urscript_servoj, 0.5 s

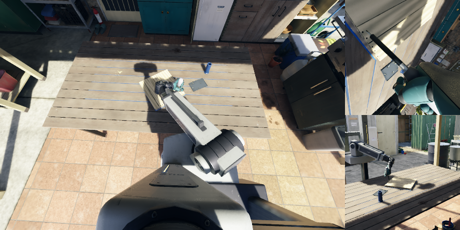R joints -34 70 23 -64 -81 11, 521 88 139, -7 -95 -31, 93 5 -36, 0, tips 35 65 102, 18 32 74, 5 29 74, -8 26 68, -19 27 69. Torso joints 690. Base. Camera 10 174 884, 36 1 -93, 3 -100 0
servoj([-0.6004, 1.2165, 0.023, -1.1105, -1.4112, 0.1955])
rq_move(255)
set_thumb([0.035, 0.065, 0.102])
set_index([0.018, 0.032, 0.074])
set_middle([0.005, 0.029, 0.074])
set_ring([-0.008, 0.026, 0.068])
set_little([-0.019, 0.027, 0.069])
set_torso([0.690])
set_base([0.000, 0.000, 0.0000])

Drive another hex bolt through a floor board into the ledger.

servoj([-0.6024, 1.2075, 0.022, -1.0981, -1.4139, 0.2042])
set_thumb([0.034, 0.067, 0.101])
set_index([0.020, 0.032, 0.074])
set_ring([-0.009, 0.028, 0.054])
set_little([-0.018, 0.027, 0.048])
set_base([0.000, 0.000, -0.0001])
